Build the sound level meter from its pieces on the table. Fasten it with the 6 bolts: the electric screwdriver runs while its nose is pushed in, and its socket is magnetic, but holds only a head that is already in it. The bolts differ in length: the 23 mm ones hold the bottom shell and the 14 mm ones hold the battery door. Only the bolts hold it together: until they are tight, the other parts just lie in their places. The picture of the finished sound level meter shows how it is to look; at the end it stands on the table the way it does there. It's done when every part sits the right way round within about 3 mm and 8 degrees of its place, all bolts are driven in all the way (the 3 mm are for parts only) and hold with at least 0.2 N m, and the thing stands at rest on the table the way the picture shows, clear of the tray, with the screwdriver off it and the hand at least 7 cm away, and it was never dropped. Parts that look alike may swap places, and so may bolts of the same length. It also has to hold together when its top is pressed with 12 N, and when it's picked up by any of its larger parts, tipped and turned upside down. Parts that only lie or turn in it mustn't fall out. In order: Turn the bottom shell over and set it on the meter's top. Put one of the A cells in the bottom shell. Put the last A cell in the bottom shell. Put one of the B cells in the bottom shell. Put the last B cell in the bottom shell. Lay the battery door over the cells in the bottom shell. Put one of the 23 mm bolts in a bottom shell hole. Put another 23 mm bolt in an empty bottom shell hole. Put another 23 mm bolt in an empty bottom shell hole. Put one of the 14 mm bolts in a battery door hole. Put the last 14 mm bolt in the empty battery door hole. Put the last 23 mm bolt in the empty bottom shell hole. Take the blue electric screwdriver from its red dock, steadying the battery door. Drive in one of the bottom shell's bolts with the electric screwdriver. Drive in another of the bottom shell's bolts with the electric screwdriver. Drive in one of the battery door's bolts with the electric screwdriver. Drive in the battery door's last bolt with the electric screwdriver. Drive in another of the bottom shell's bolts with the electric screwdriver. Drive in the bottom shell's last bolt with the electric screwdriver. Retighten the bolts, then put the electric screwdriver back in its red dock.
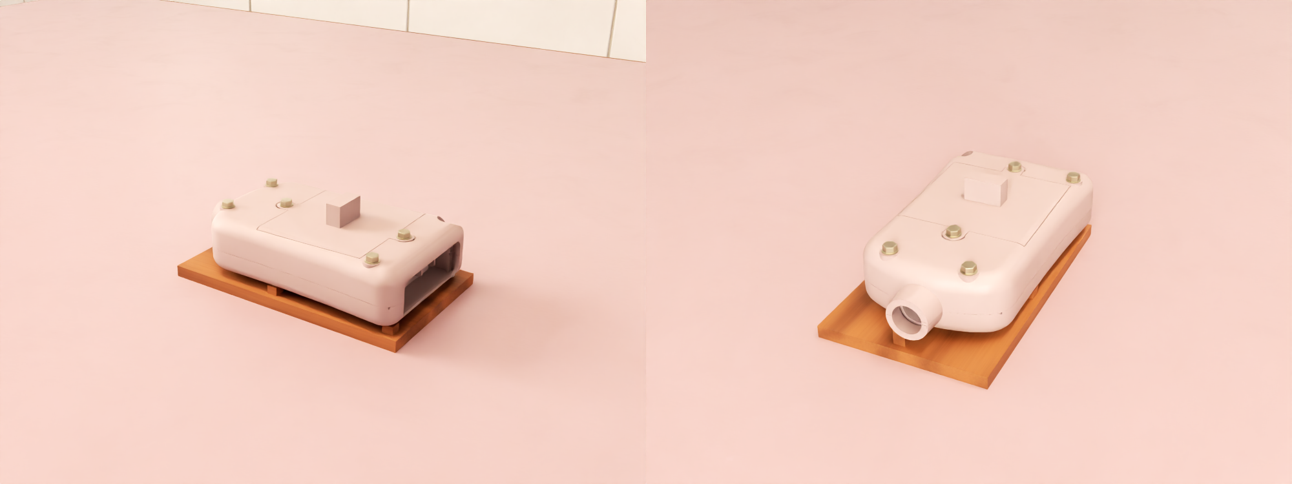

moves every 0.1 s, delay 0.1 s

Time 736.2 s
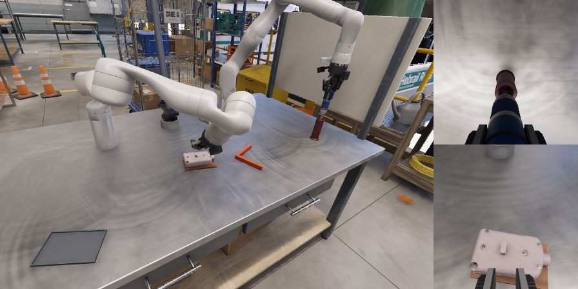C531 R496607422472572564592500539018e440539385 L642581506500600499585501553033e576477541

R502484492494500497500 L500512501
R501488497 L501508501
R500494499499499500500 L500505501
L500503500
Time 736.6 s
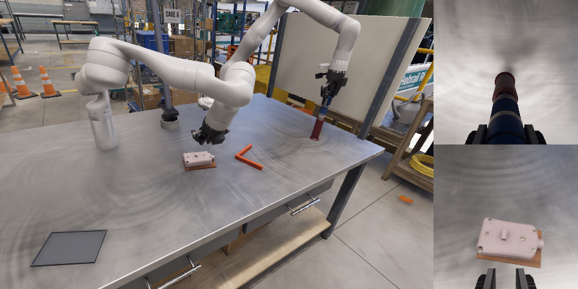C531 R497599418476579556592500539018e438530388 L643588507500600499585501553033e578478541

R500500501500500500500 L500501500
R500501500
hold
hold
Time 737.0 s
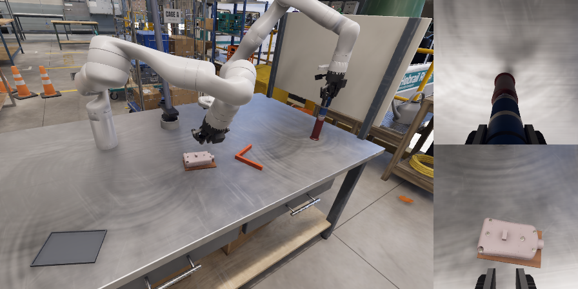C531 R497599418476579556592500540018e438530388 L643588507500600499585501553033e578478541

hold
L500500500501500500529
hold
L500499500500500500500
L500499500
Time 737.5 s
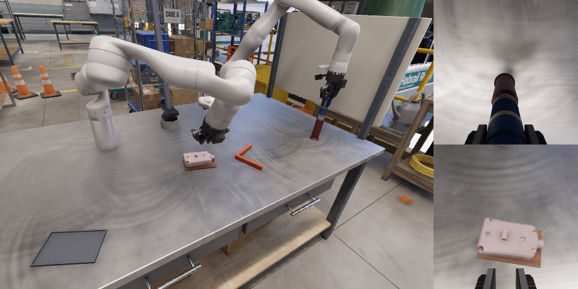C531 R497599418476579556592500540018e438530388 L643589507500600500585500553041e578479541

hold
hold
L500500500
L500497500
L499493500
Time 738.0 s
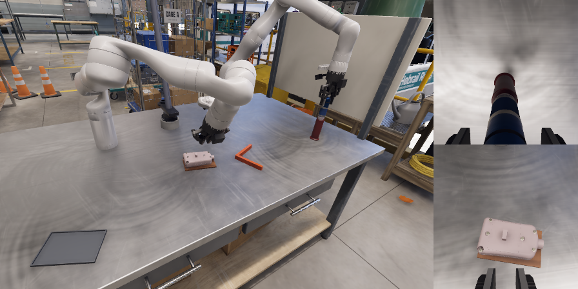C531 R497599418476579556592500540018e438530388 L643588507500600500585501553062e578478541

L499488500
L500483500
L501477500
L502474499
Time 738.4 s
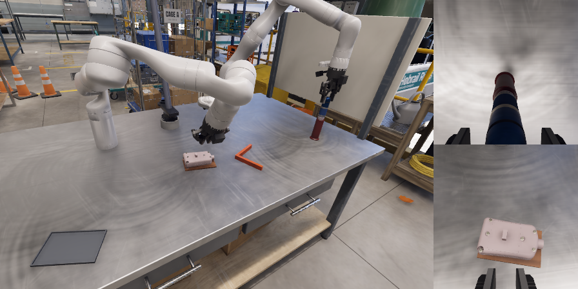C531 R497599418476579556592500540018e438530388 L642582507500600499585500553062e576477541

L501475499
L500480499
L499486499
L499492499
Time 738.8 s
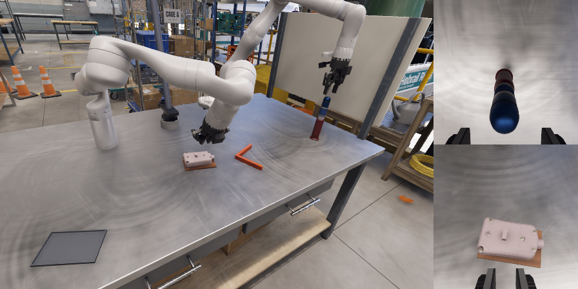C531 R497599418476579556592500540018e438530388 L643572506500600499585500553062e574476542

hold
hold
hold
hold
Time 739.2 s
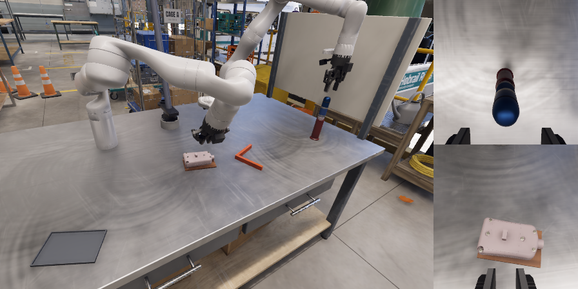C531 R497599418476579556592500540018e438530388 L643571506500600499585500553062e574476542

hold
hold
hold
hold
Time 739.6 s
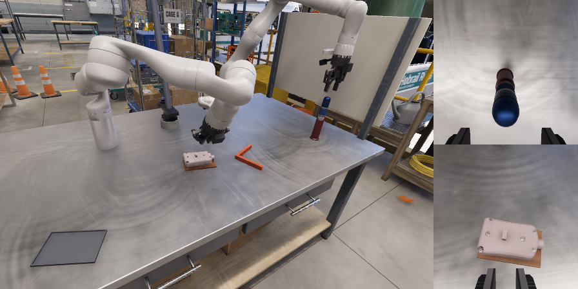C531 R497599418476579556592500540018e438530388 L643571506500600499585500553062e574476542

hold
hold
hold
hold
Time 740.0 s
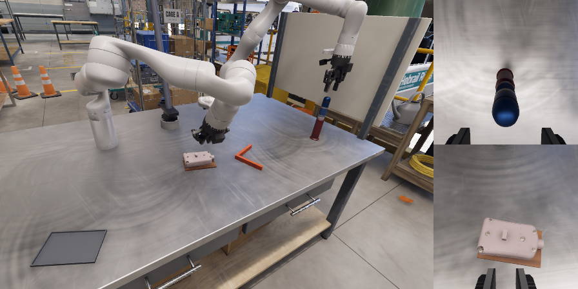C531 R497599418476579556592500540018e438530388 L643571506500600499585500553062e574476542

done
